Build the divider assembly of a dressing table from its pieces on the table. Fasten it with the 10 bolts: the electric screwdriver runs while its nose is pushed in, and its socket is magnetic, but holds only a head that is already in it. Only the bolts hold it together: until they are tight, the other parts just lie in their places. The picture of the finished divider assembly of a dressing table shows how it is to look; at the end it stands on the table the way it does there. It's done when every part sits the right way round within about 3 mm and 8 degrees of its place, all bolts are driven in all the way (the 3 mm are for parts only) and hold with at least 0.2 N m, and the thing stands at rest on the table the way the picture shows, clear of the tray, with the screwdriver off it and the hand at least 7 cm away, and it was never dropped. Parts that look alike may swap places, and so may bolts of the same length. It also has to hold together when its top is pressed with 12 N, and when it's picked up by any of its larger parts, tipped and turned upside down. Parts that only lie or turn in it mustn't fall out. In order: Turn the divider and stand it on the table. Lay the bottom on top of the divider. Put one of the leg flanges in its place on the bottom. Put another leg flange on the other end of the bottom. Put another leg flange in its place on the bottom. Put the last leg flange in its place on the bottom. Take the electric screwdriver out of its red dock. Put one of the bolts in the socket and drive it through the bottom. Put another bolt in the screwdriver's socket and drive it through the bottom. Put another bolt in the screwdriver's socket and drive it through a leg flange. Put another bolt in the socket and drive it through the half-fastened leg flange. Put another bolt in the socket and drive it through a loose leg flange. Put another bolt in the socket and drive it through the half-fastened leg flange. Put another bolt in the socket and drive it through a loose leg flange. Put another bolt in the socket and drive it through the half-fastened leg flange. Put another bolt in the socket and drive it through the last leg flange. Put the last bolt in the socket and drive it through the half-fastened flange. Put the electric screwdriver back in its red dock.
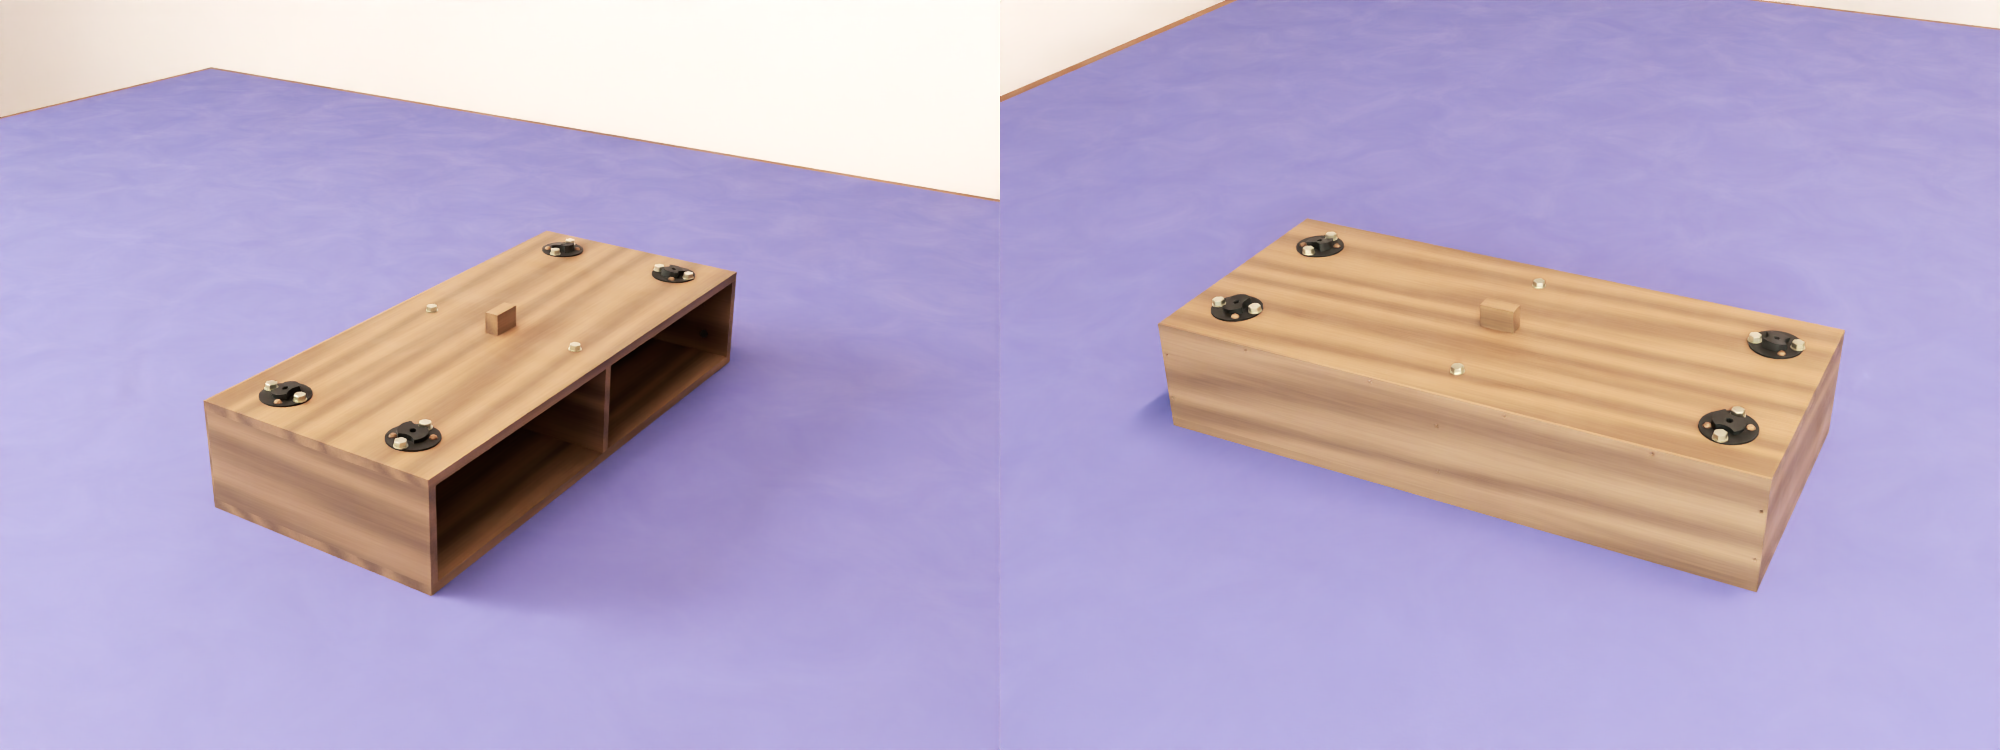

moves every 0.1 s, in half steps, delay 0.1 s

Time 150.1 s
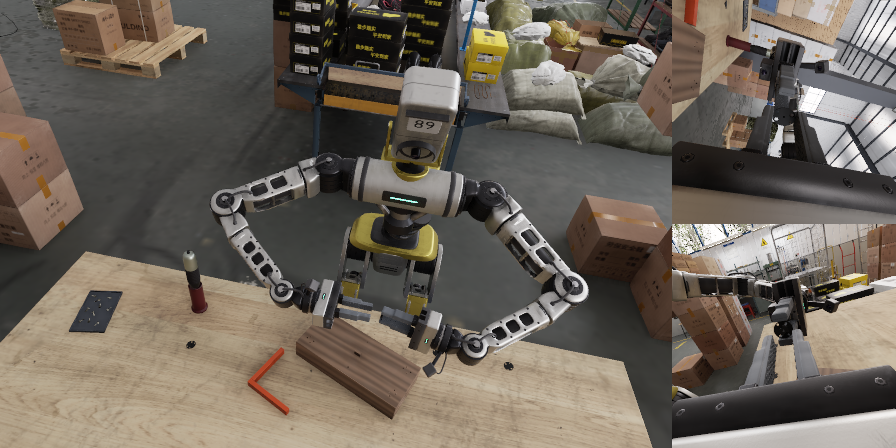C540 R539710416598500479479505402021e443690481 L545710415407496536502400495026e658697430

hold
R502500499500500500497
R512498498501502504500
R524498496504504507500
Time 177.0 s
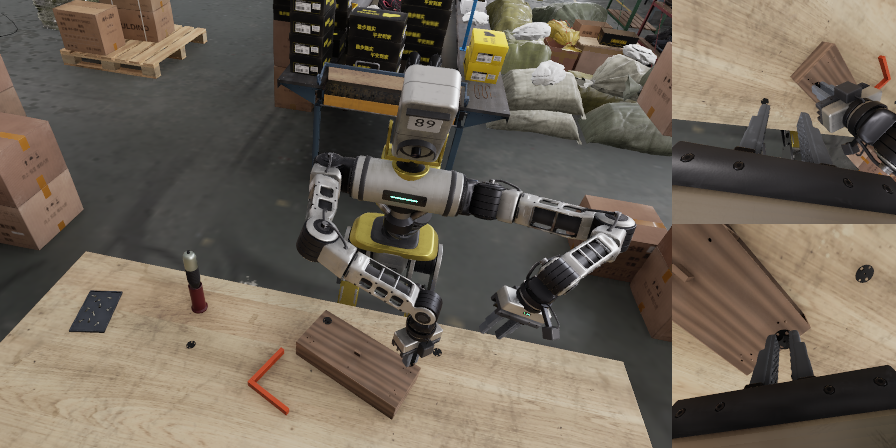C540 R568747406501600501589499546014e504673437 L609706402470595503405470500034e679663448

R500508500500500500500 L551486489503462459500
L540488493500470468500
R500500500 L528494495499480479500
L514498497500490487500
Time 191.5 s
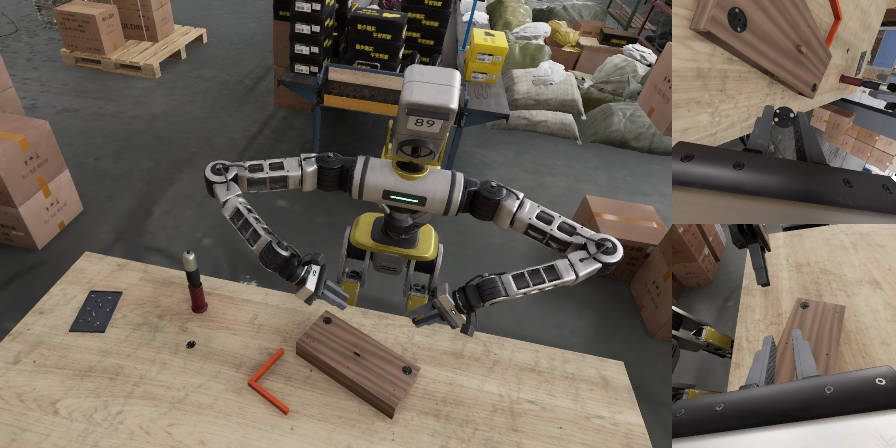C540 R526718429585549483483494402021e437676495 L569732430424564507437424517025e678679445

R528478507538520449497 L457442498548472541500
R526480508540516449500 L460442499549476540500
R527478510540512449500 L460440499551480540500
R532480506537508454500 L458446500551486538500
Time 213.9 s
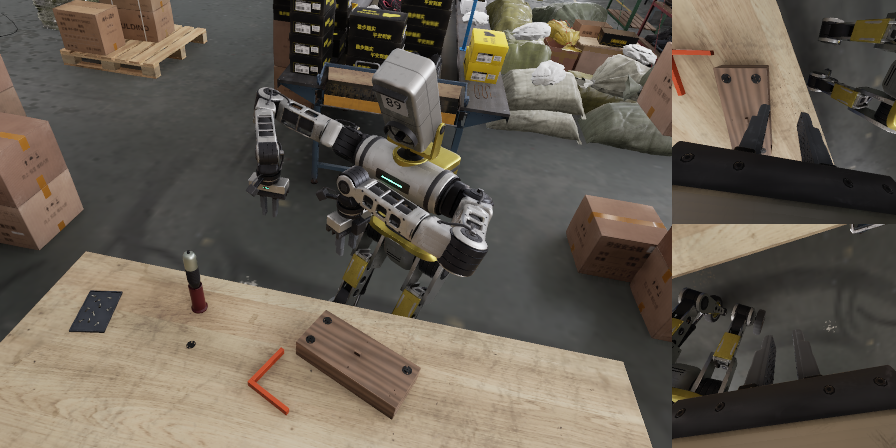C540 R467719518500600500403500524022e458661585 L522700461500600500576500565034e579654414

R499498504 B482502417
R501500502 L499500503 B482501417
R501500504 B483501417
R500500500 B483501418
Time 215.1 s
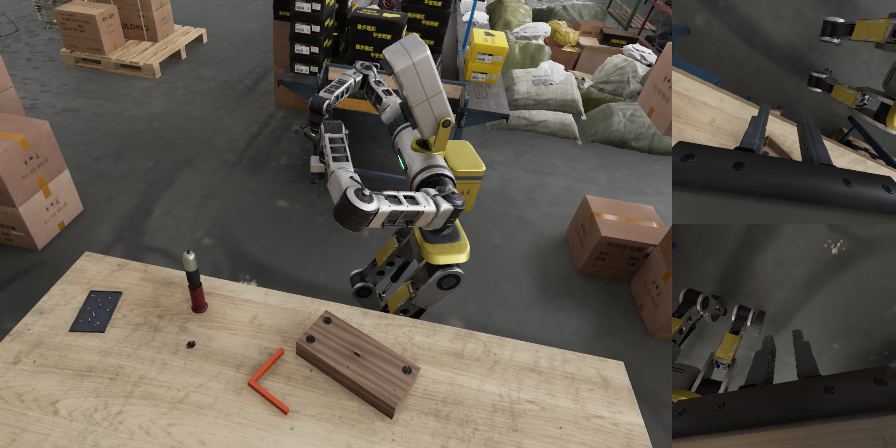C540 R501719594500600499438500579022e538660654 L510700515500600500600500505034e525654444

R490500482500494500500 L504500486500494500500 B491500459
R488500483500494500500e480482486 L503500484500494500500 B492500466
R487500481500494500500 L502500482500494500500 B494500473
R487500479500494500500 L502502480500494500500 B496500480
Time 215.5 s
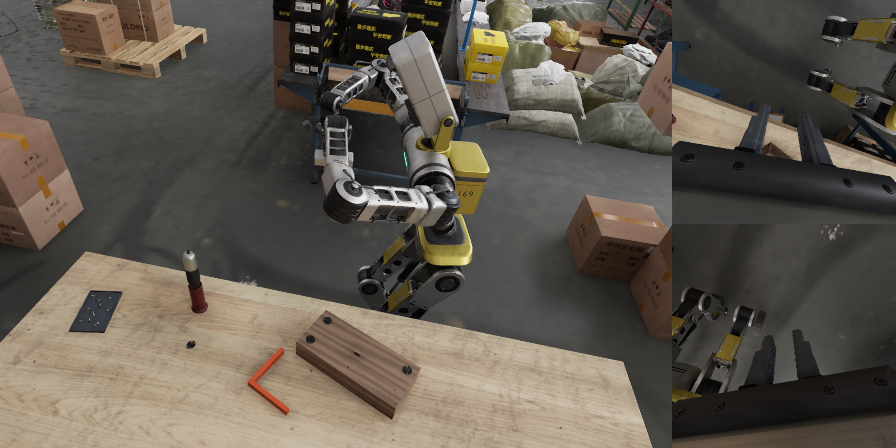C540 R510719601500600499445501583022e553658658 L513700522500600500600500497034e519654451

R484500478500494500500 L502502480499494498500 B498500488
R484498478500492500500 L503500478499492498500 B500500495
R485500482500494500500 L502500480500494500500 B505500497
R492500488500496500500 L501500489500496500500 B514500494
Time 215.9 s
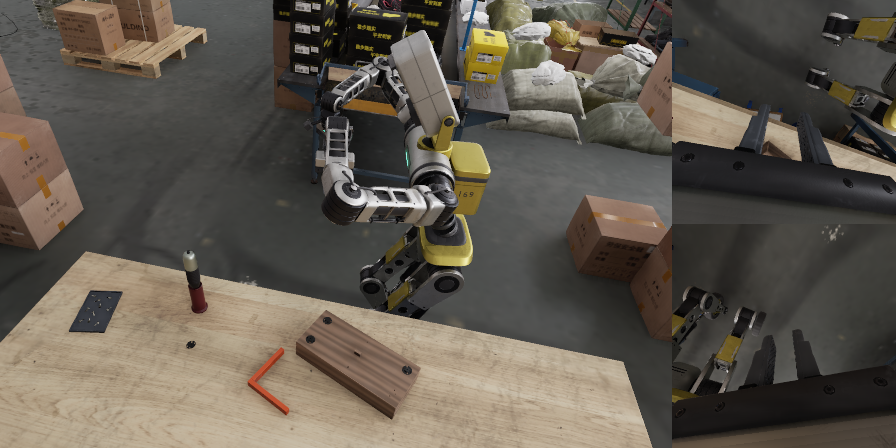C540 R509719600500600499443501582022e554655656 L513700520500600500600500500034e518655450

R497502499 L498500501500500500500 B524500489
R501502508500502500500 L496500508 B534500484
R506502511500504500500 L497500509500504500500 B543499480
R508500510500504500500 L497502509 B551499477
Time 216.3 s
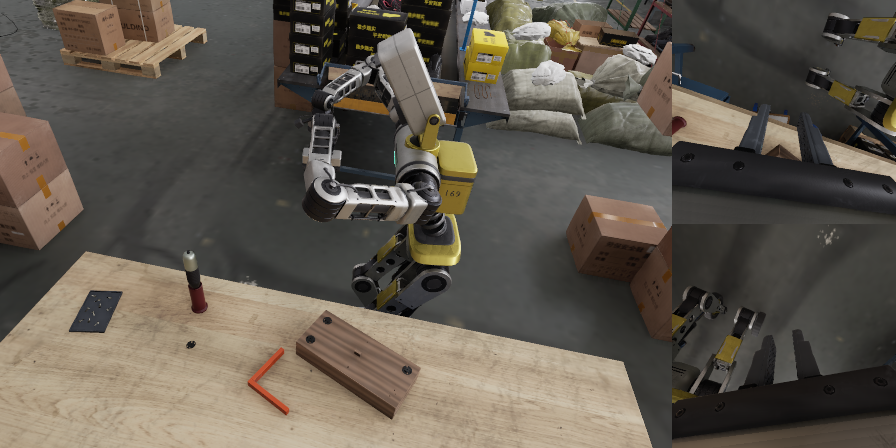C540 R500719603500600500446500584022e547655657 L501700524500600500600500496034e507655452

R506500511499504498500 L497502509500502500500 B557499475
R505500509 L496500508500502500500 B562499472
R506502506500502500500 L498500507500504500500 B566498470
R506502504 L500500506 B567498469
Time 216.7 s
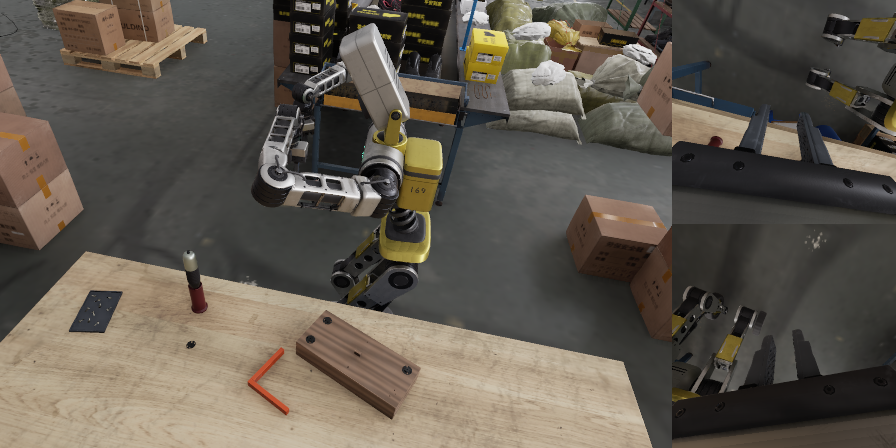C540 R482719615500600499455501589022e535656664 L475700536500600500599500486034e476655463

R501500504500502500500 L500500506 B567498469
L501500502 B566498470
B564498471
L499500498 B559498473
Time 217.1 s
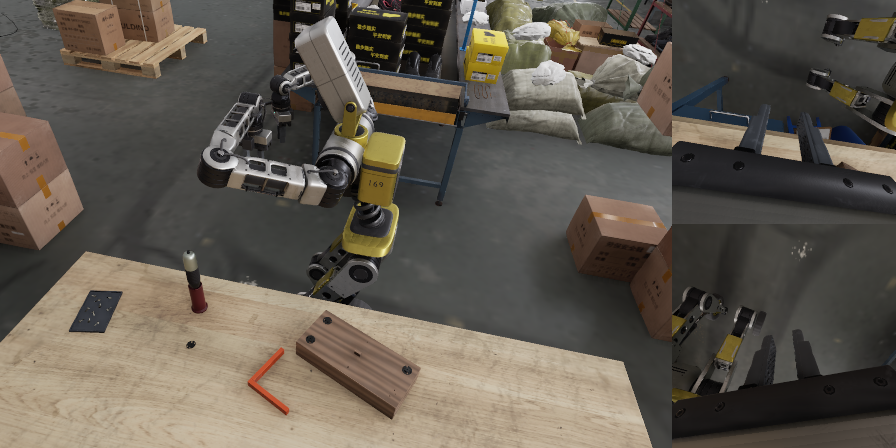C540 R461719628500600499465501593022e519656672 L446700551500600500597500476034e440655478

R497500497500498500500 L501500496 B553499476
R496500495 L502500493500498500500 B546499479
R494500494500498500500 L501500491 B538499483
R494500494500498500500 L502500493500496500500 B529500487
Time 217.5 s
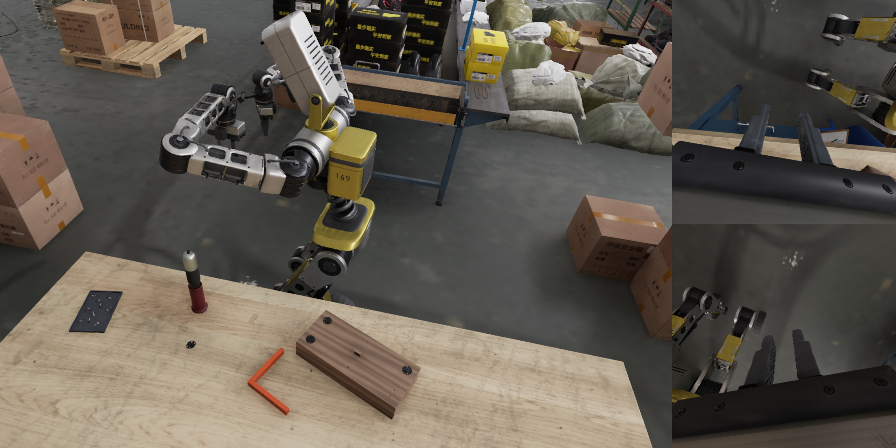C540 R444719639500600499470501595022e505656680 L425701562500600500595500470034e412655491

R493498492500496500500 L501498491 B520500491
R490498491 L500498487500496500500 B510500495
R490498491500496500500 L501498489500496500500e504494488
R493498492501496502500 L501498491
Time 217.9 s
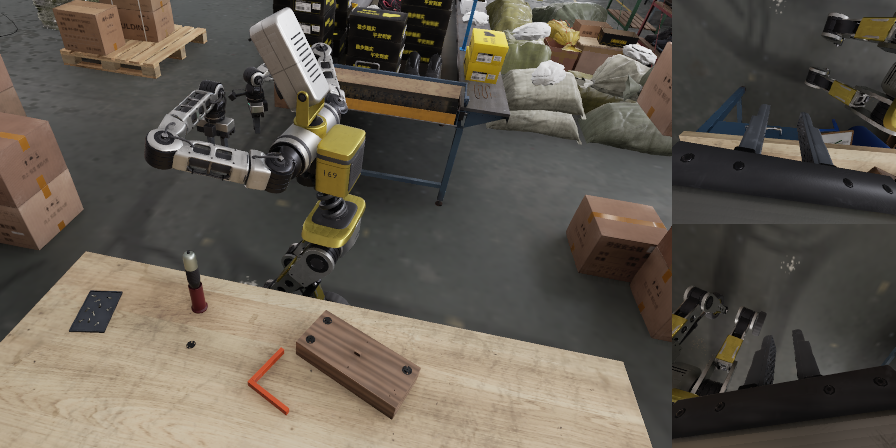C540 R437719641501600499470501596022e497655682 L418701565501600500595499470034e402655495

R494500494 L501500491500498500500
R495502497500498500500e494490496 L499500496500498500500
hold
L500500500
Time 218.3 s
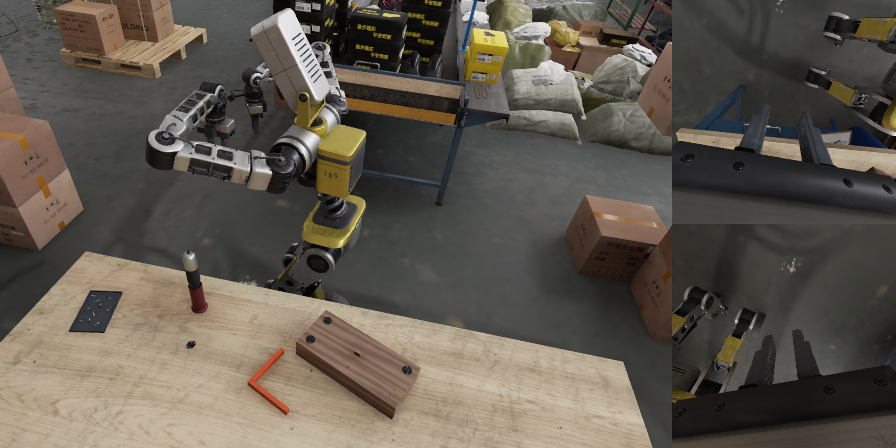C540 R436719640500600499468501595022e495654681 L418700563500600500596500471034e403654493

hold
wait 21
R497500499 L499500498 B501500504
R494500496500498500500 L500500494500498500500 B502500509
R489500491500496500500 L499500490500496500500 B503500516
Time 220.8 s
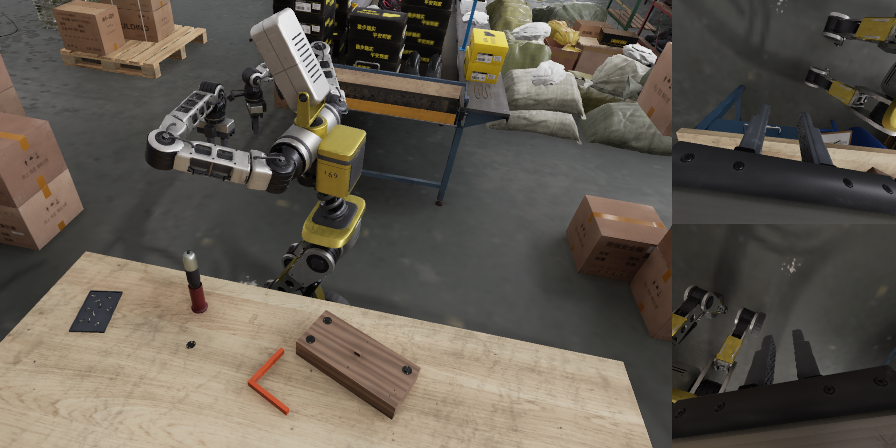C540 R436719640500600499468501595022e494654681 L418700563500600500596500472034e403654493

R485500488500496500500 L497500486500496500500 B505500522
R485500486500494500500 L499500484500494500500 B506500529
R485500486500494500500 L499500484500494500500 B508500534
R484500484500494500500 L501500483500494500500 B509500540
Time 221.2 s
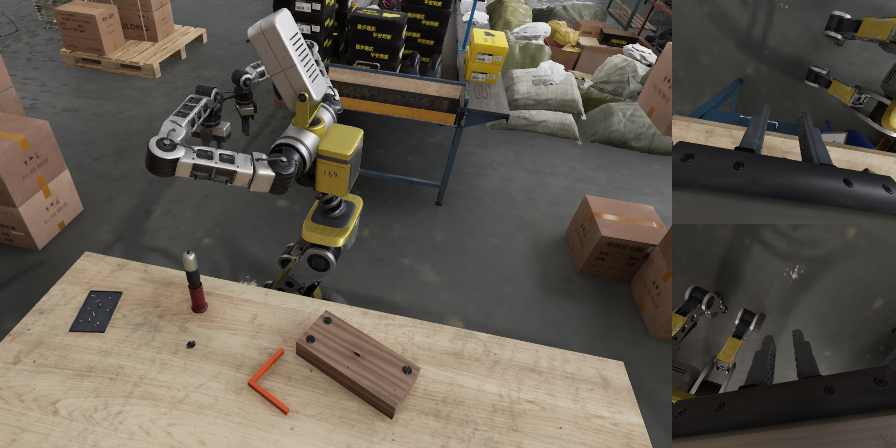C540 R426719634500600499459501591022e481653679 L416700555500600500598500481034e406655485

R484500484500494500500 L501500485500494500500 B510501546
R487500485500496500500 L501500485 B511501551
R489500485500496500500 L501500485500496500500 B512501556
R491500486500496500500 L502500487500494500500 B513501560
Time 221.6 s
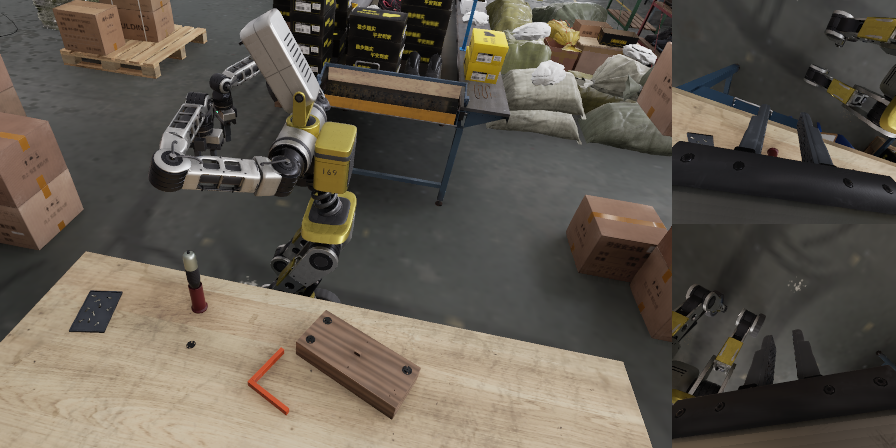C540 R409719620500600499443501582022e456652674 L413700541500600500600500499034e414655470

R492500488500496500500 L502500489 B514501565
R492500488500496500500 L504500488500496500500 B515501569
R494500487500496500500 L505500490500496500500 B515501572
R496500487500496500500 L503500491500496500500 B516501575
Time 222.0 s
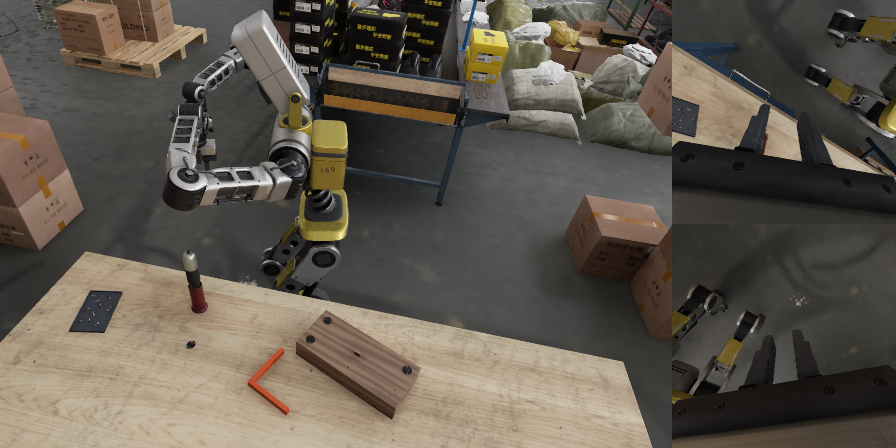C540 R391719599501600500426501568022e426651661 L413700523500600500598500522034e428655453

R496500489500496500500 L504500492 B517501578
R497500491 L504500492500498500500 B517501581
R497500491498498501500 L504500494500498500500 B518501582
R499500492 L505500496500498500500 B518501584
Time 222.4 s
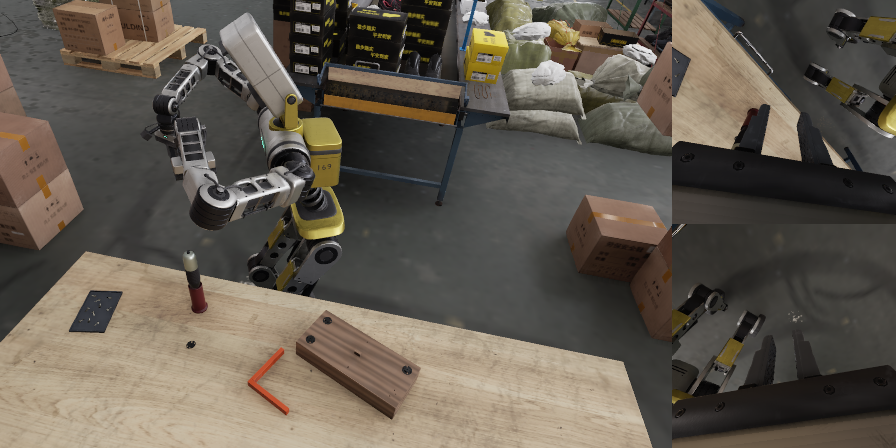C540 R376719570501600500411501546022e395651639 L417700503500600500589500546034e449656439

R500500494500498500500 L503500497 B518502585
R501500496 L503500497500498500500 B518502585
L503500497 B518501584
B518501584
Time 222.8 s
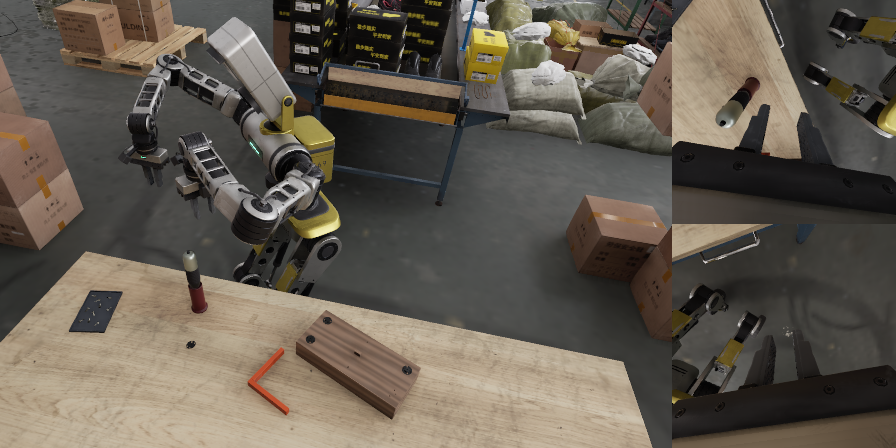C540 R369719538501600500402501521022e369651609 L427700483500600500573500568034e474656430

L499500503 B518501584
R501500502 B518501582
L498500501 B518501580
R497500505 L496500501500502500500 B517502577
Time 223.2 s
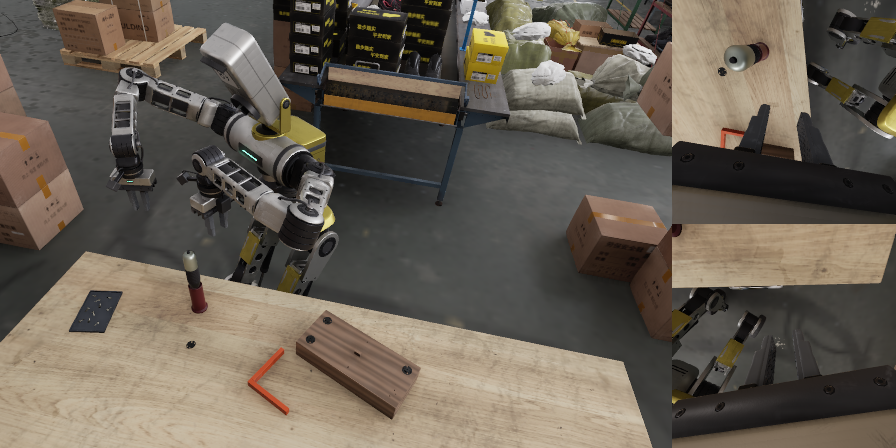C540 R370719507501600500400501495022e352651575 L439700468499600500553500584034e498656428

R496500508500502500500 L494500502 B516502574
R497500509 L494500502500502500500 B515501571
R495500510498504501500 L492500503500504500500 B514500568
R492500509 L490500501 B514500564
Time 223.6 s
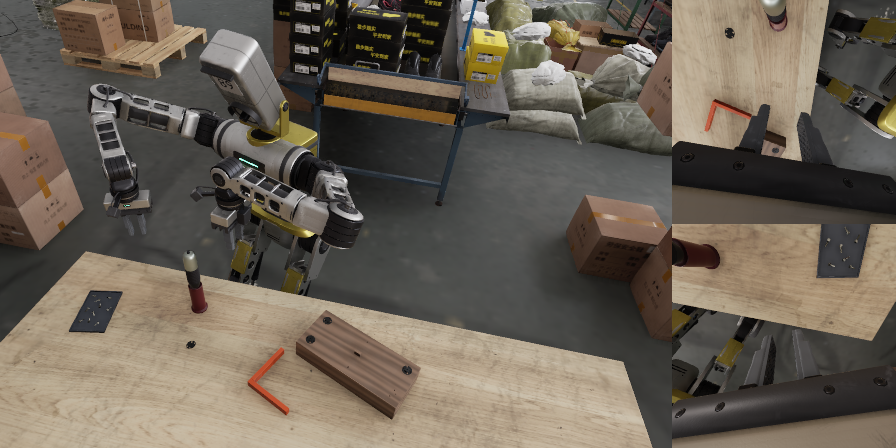C540 R377719480501600500403501474022e344651544 L453700458499600500534500594034e519656432

R492500509500504500500 L490500501500504500500 B513501559
R493500511 L490500501 B512501554
R492498513500504500500 L490500501500504500500 B511501549
R488498515500504500500 L487500500500504500500 B509500544
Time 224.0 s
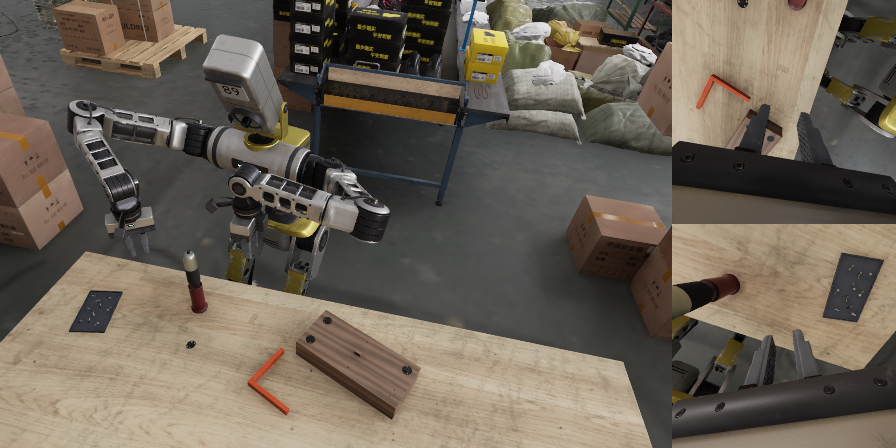C540 R385719462501600500409501459022e342652519 L464700451499600500519500598034e533656437

R487500513500506500500 L485500499500504500500 B508500539
R487500513 L485500501500506500500 B507500533
R485500513500504500500 L485500501500506500500 B506500526
R485500513500506500500 L485500499500506500500 B504500520
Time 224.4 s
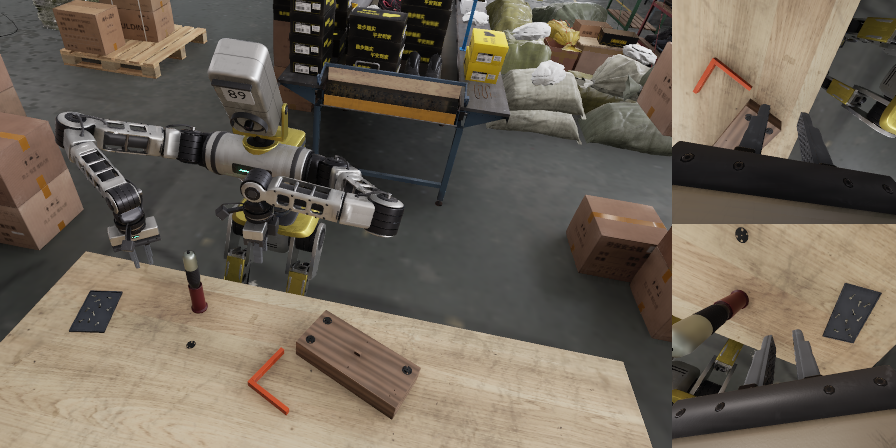C540 R391719452501600500412501452022e342653504 L470700448499600500511500599034e541656442

R484500514500506500500e492498520 L483498499500506500500 B503500514
R484500514500506500500 L483500499500506500500 B502500508
R485500513500506500500 L483500499500504500500
R485500513500506500500 L485500499500504500500
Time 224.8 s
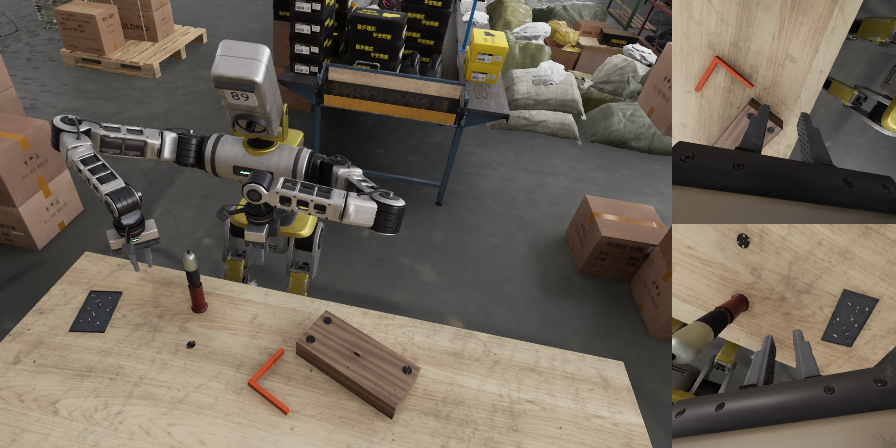C540 R391719450501600500413501451022e340653501 L470700447499600500511500599034e541655443

R489500510 L489500499500504500500
R494500506 L494500500
hold
hold
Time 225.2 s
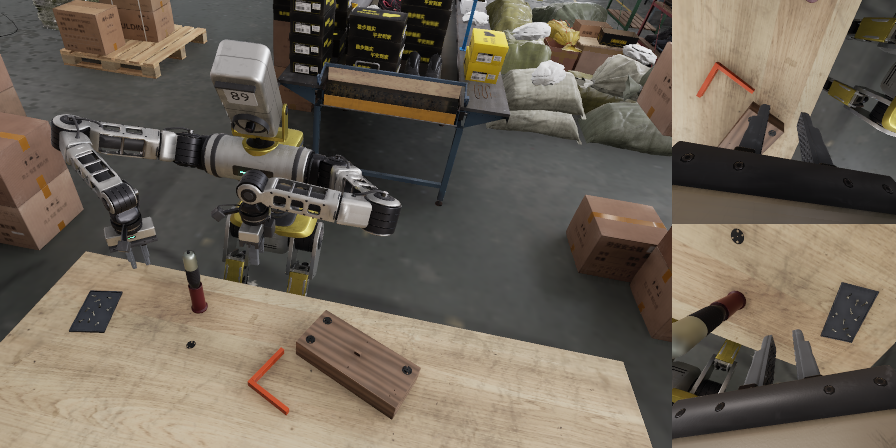C540 R389719453501600500411501454022e339654505 L467700447500600500513500599034e538655442

hold
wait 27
R512496492500494500500
R527488480500488500500
R545486464500478500500
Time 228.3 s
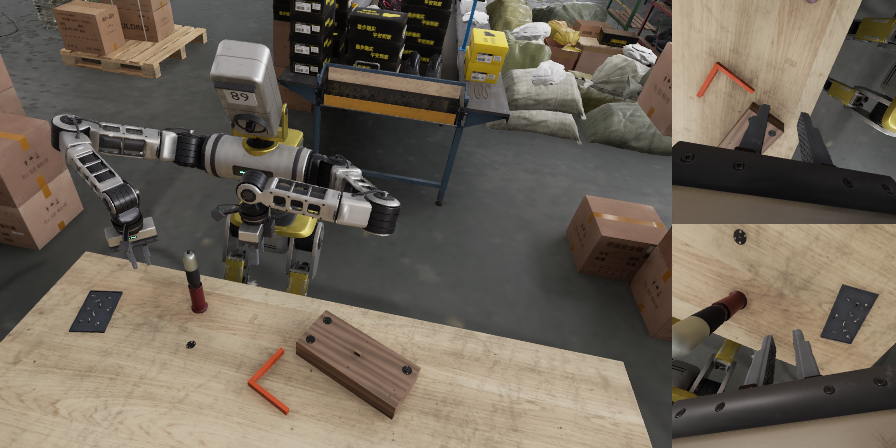C540 R390718451501600500413501451022e339654503 L467700447500600500513500599034e538655442

R558486453500472500512
R566492446500466500500
R569498443500464500500
R567516443500464500500e560496429
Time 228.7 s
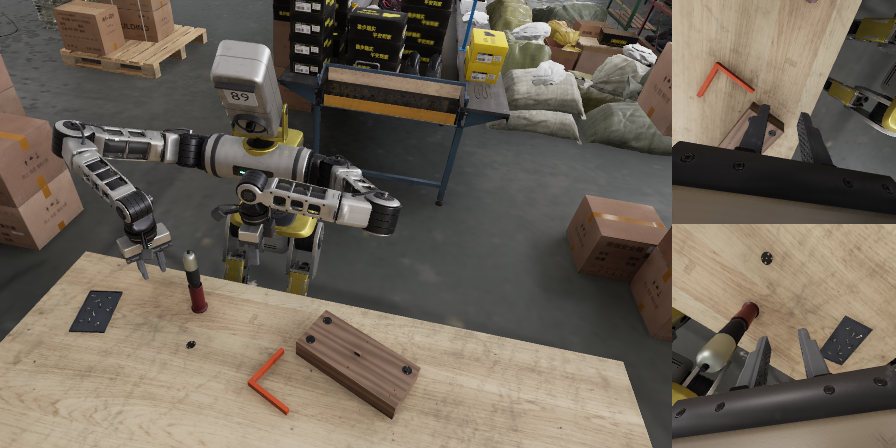C540 R403716441501600501426501433034e348650490 L467700447500600500513500599034e538655442

R564534447500468500500
R551556457500474500500
R537574471497482499500
R523588480497488499500
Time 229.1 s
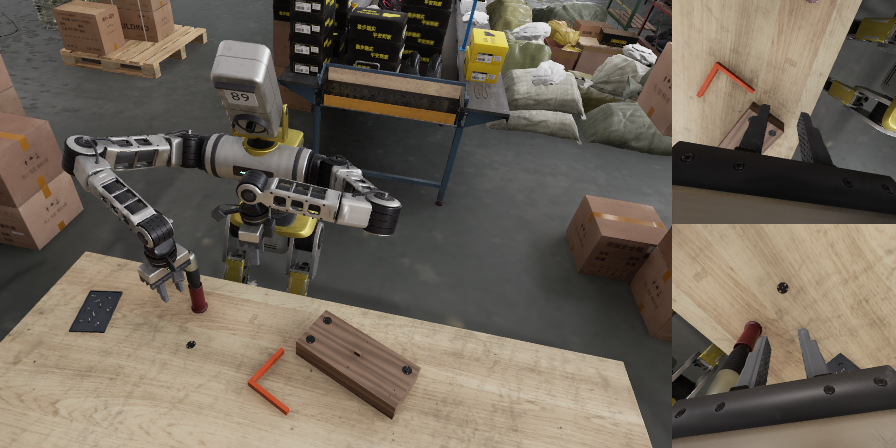C540 R416725431500600501442501418034e360652476 L467700447500600500513500599034e538655442

R516592486500490500500
R515592489500492500500
R516590490497492499500
R512584492e523540480
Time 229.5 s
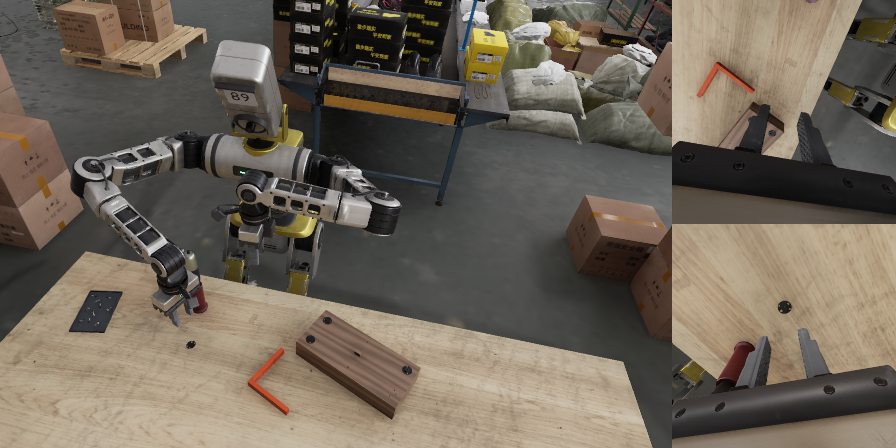C540 R420745428500600501448501414034e365662469 L467700447500600500513500599034e538655442

R509574495500496500500
R503556497500498500500
R500538500
R500520500
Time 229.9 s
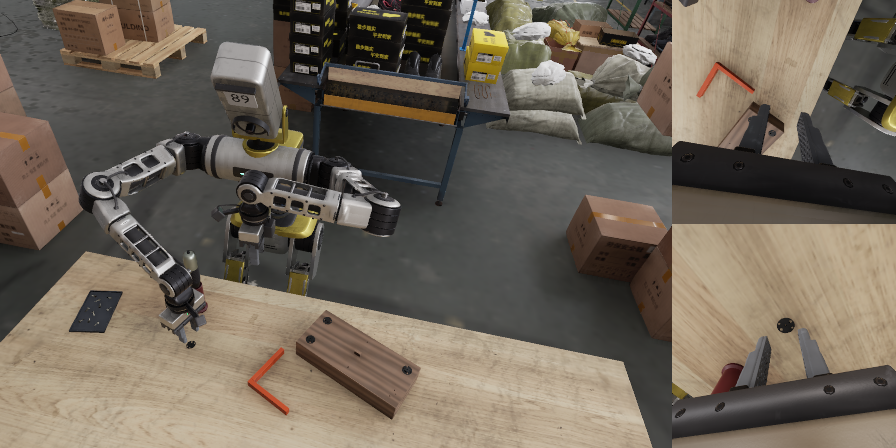C540 R421759427501600501450501413034e370671465 L467700447499600500513500599034e538656442

hold
hold
hold
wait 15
R500504500 L500500500500498500500
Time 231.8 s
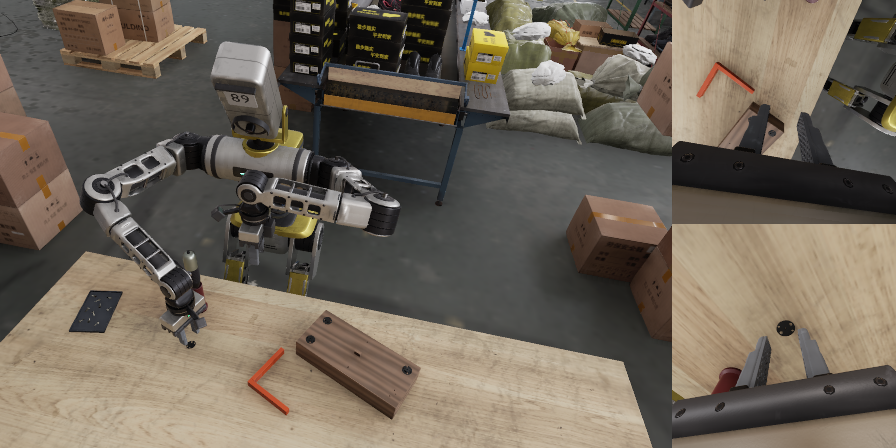C540 R421761427501600501450501413034e370672465 L467700447500600500513500599034e538656442

R497516499 L499502498499486504500
R496530499 L500504494499472509497
R497536499 L501506491501458515508
R497534499 L501506489502446518497
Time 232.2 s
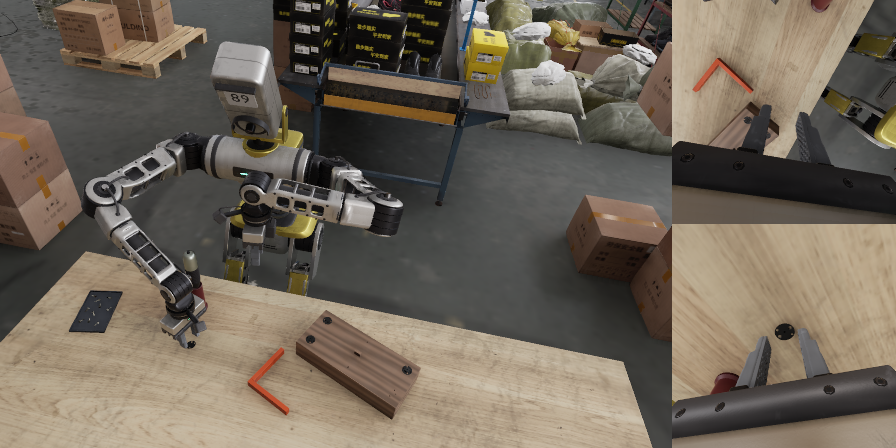C540 R421765427501600501450501413034e370674464 L467701446495600499499500600031e540656442

R498528501 L500508487503440522500
R500518500 L500508487506438523500
R500510500 L500508487510436522497
R500504500500500500497 L500506487512436523500
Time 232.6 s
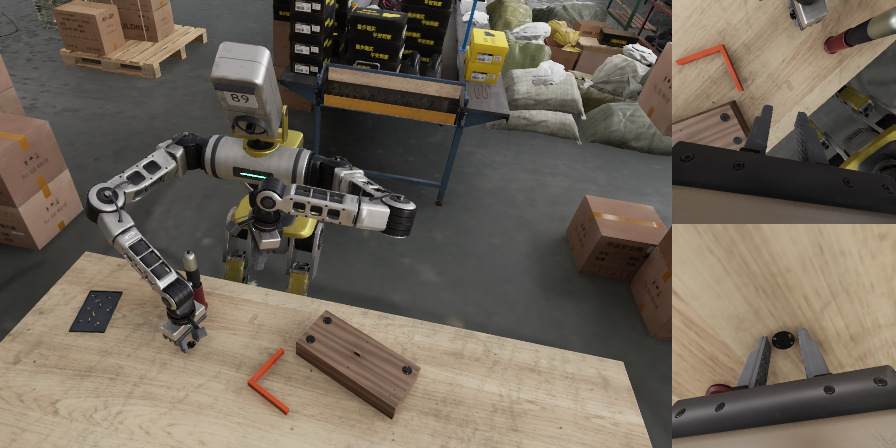C540 R421770426501600501450501413034e371678464 L467703443479598497455493589025e549659445

R500502500500500500496 L500506487515438525497e539512521
R500502500500500500497 L499506485517440524500
L498506488518440523497
R501502502500500500497 L498506488521440525500
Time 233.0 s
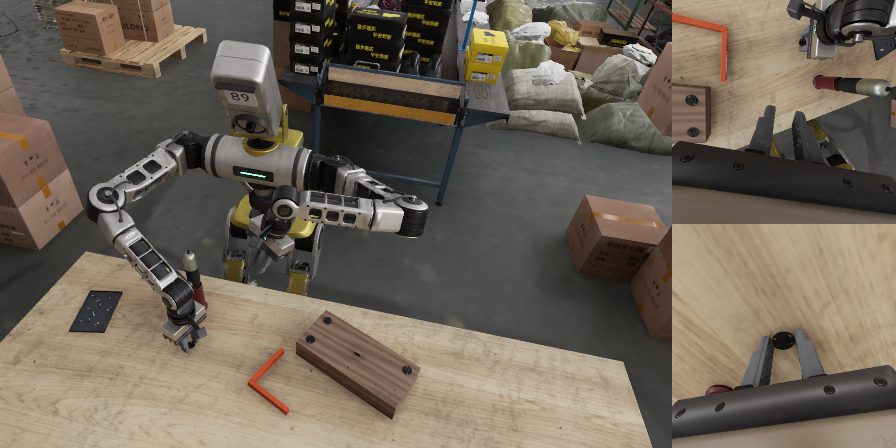C540 R421770426500600500450500413028e371678464 L467704441464593495423474558019e557662449

L500506487523442526500
R500498500502500499497 L501506485525444525500
R500480500 L500506487528444526500
R504458499501496496500 L498506488530446526500
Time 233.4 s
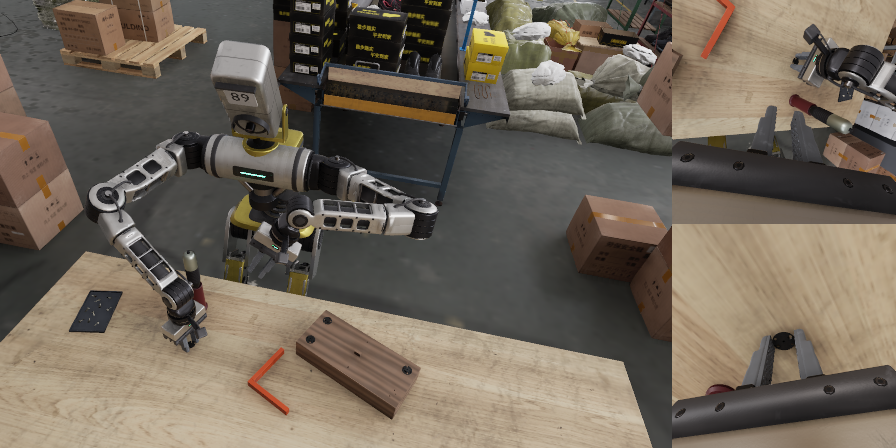C540 R421770426500600501450501413025e371678464 L467705438450586492414451514019e564667454

R516436497499486479496 L500504487532446527500
R529426492501478464508 L500504487534448526500e526512527
R539426489499470452500 L501504489537450528500
R545430489494466445500 L500504487539452527500
